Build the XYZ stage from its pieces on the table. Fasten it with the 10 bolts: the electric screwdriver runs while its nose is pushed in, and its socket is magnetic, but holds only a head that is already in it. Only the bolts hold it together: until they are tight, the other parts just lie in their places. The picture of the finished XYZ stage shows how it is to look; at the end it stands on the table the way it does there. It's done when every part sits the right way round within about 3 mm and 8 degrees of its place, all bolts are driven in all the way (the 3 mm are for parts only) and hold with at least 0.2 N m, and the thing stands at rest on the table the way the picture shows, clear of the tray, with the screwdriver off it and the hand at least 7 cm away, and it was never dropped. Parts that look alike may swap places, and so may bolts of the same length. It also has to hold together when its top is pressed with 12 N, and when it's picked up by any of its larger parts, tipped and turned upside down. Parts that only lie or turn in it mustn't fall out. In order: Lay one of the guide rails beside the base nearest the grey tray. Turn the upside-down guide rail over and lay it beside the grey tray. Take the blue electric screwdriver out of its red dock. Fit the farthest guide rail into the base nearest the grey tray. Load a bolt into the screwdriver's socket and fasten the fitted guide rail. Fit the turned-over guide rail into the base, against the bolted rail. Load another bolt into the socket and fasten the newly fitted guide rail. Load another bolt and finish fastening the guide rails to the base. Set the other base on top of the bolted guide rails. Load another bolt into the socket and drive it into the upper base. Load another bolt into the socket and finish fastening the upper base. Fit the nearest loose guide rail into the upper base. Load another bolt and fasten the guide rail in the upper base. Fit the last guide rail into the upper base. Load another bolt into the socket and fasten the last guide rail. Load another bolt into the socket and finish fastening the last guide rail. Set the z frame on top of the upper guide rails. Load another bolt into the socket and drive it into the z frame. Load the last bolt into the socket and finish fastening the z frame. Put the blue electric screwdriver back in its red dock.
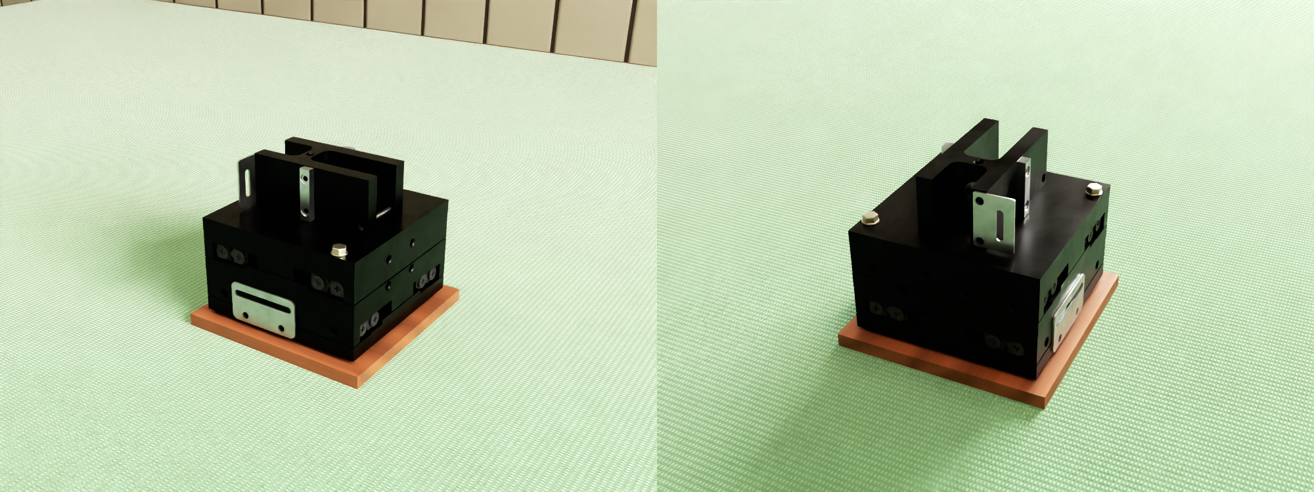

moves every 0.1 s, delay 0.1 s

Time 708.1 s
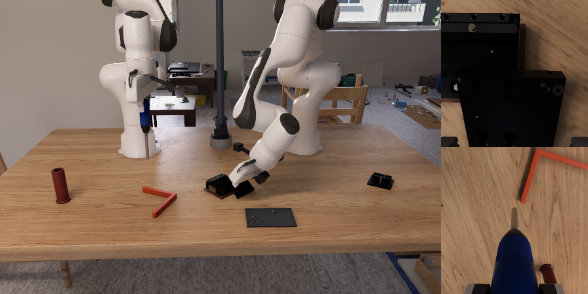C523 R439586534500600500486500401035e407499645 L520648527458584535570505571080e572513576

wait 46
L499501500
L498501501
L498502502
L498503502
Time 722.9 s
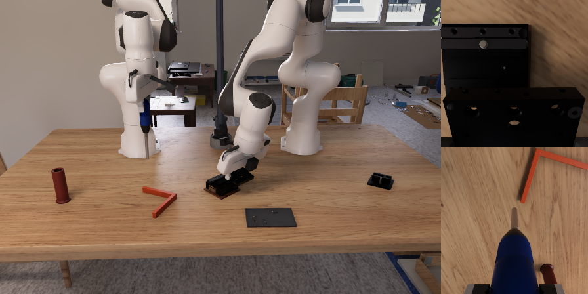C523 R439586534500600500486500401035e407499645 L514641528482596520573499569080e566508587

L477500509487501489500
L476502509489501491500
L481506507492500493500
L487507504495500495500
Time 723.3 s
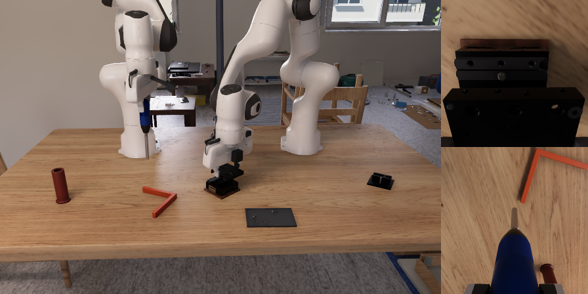C523 R439586534500600500486500401035e407499645 L505641531499600502572500569080e559508592

L494505501
L498503500
hold
hold
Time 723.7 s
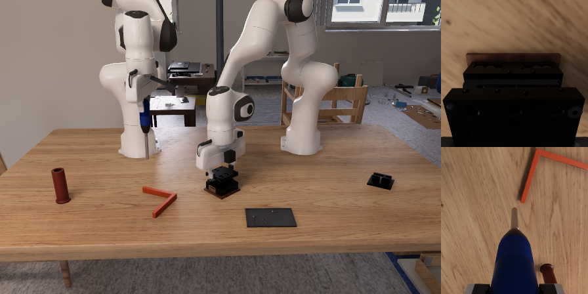C523 R439586534500600500486500401035e407499645 L502644532503600498572499569080e555510593

L500499500499500500500
hold
hold
hold
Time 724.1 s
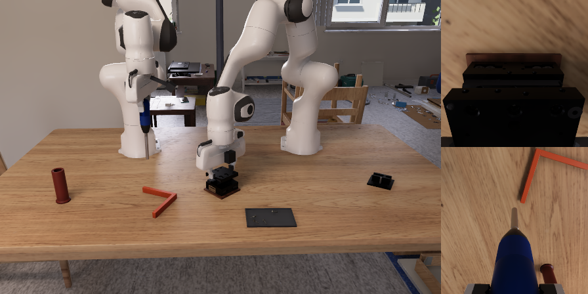C523 R439586534500600500486500401035e407499645 L502644532503600497572500569080e555510593

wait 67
L499500500
L499502500
L499503501
L500504500501500499500
L499504500
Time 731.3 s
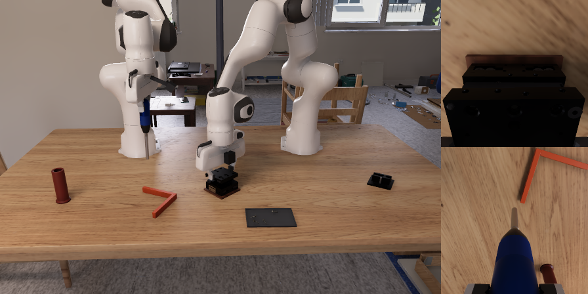C523 R439586534500600500486500401035e407499645 L501645532503600497572500569080e554511592

L500504500
hold
L500500500
hold
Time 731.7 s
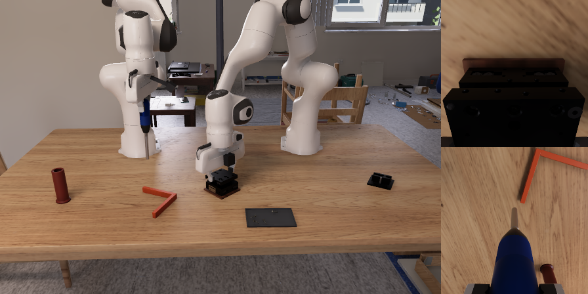C523 R439586534500600500486500401035e407499645 L501646532504600498572499569080e553512592

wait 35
L500501500
L500502500
L501503500
hold
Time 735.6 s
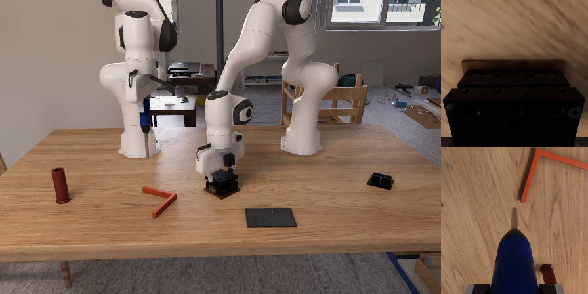C523 R439586534500600500486500401035e407499645 L501647533504600498572499569080e553512591

L501501499
L500501499
L501501499
L501502499
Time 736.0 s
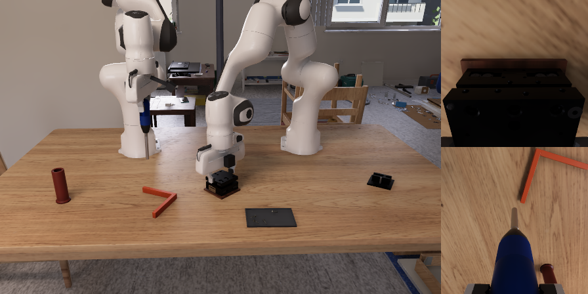C523 R439586534500600500486500401035e407499645 L501647532504600498572499569080e553512591

L502502499501501501500
L502503499
L502504499501500501500
L501502499501499501500
L500501499
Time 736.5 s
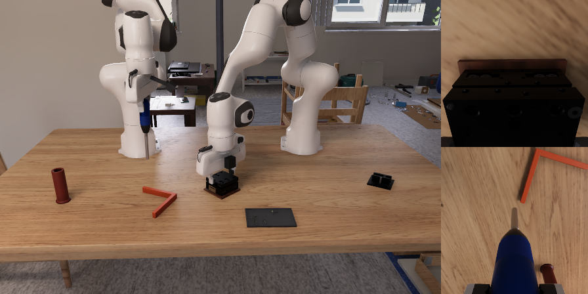C523 R439586534500600500486500401035e407499645 L502648532503600499573499568080e553513590

L500501500501500500500
L501501500
L501501500
L500502500
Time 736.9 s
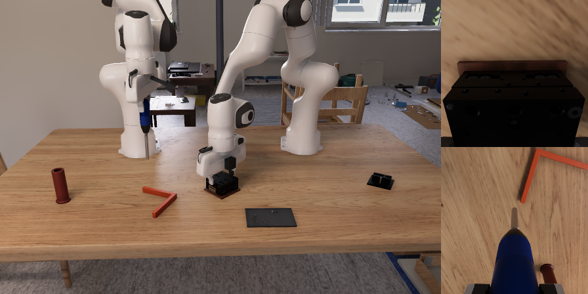C523 R439586534500600500486500401035e407499645 L502649532502600501573498568080e553513589

L499502500
L500502500500500500500
L501502501
L501503501
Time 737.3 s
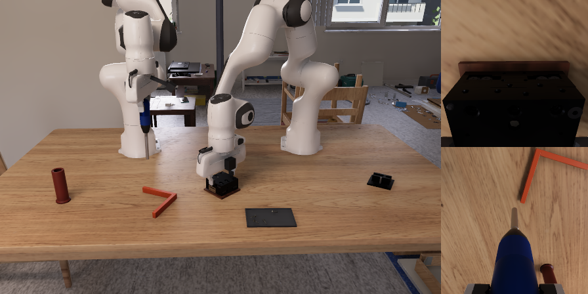C523 R439586534500600500486500401035e407499645 L502649532502600500573499569080e553513589

hold
L500503501
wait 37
L500501500
L500501500500500500514
hold
hold
hold
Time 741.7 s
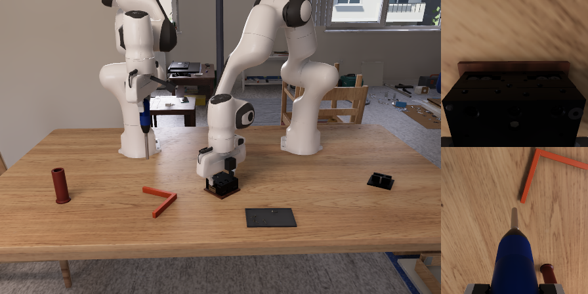C523 R439586534500600500486500401035e407499645 L502649532502600500573499569080e553513589

L500499500499500501500
L500498500498500503500
L499497499497500504500
L499498499496500504500
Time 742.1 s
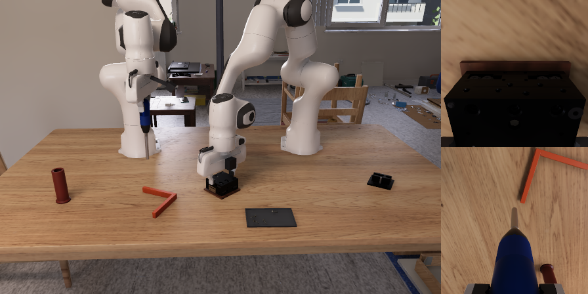C523 R439586534500600500486500401035e407499645 L502649532499600498573502569080e553513589

L499498499496500504500
L499499499497500503500
L499499499498500502500
hold
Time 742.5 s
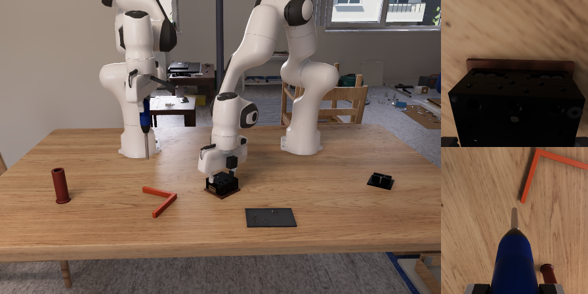C523 R439586534500600500486500401035e407499645 L502648532494600494573509568080e554512590

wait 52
L499498500
L501496501
L502492502
L504490504
